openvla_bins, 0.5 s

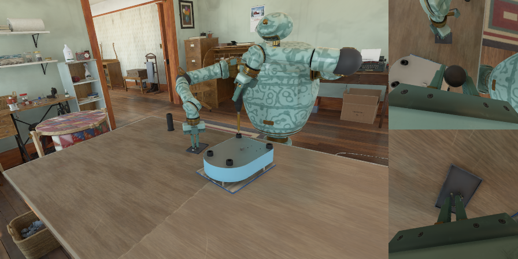R 6 80 1181, 8 93 37, 99 -11 6, 11. L 197 -146 1013, -28 72 63, 68 -31 66, 37. Base. Camera 535, -8 -93 -37

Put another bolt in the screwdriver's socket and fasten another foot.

128 128 128 128 128 128 25 129 135 131 128 128 128 63 128 128 128
